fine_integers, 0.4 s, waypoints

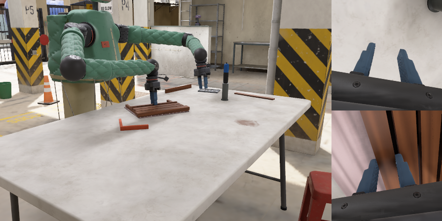R 587 -191 39, 12 -10 -99, 77 -62 16, 30. L 762 173 83, 16 -9 -98, 86 -47 18, 40. Base. Camera 1387 -1719 470, -41 87 -27, 90 43 0
58714,-19129,3945,27003,12908,1008,2998,76228,17270,8304,25620,15196,1294,3999,0,0,0

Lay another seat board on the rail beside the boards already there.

58707,-19169,3909,26993,12915,1005,4498,76217,17258,8319,25618,15195,1284,3998,-2,-6,-1
